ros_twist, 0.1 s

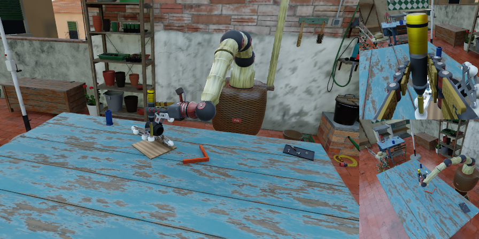R 700 -387 271, -32 -93 -19, -95 33 0, 30. Base. Camera 1643 -17 664, -89 -22 -41, -25 97 2

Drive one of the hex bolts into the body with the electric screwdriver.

twist: {linear: {x: 0.001, y: 0.001, z: -0.009}, angular: {x: 0.00, y: 0.00, z: 0.00}}
gripper: {position: 0.000}
cmd_vel: {linear: {x: 0.000, y: 0.000}, angular: {z: 0.00}}
